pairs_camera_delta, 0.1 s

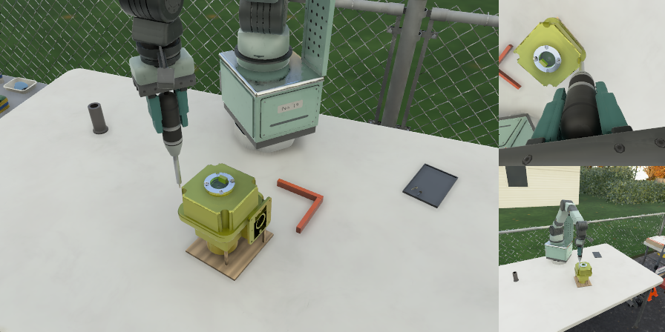R -141 -81 780, 0 76 65, -91 28 -32, 35. Camera 810, 0 -76 -65

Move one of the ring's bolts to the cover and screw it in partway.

position x=+1 y=+11 z=+9 rotation rx=+0.0 ry=-0.1 rz=-0.1 grip=-35
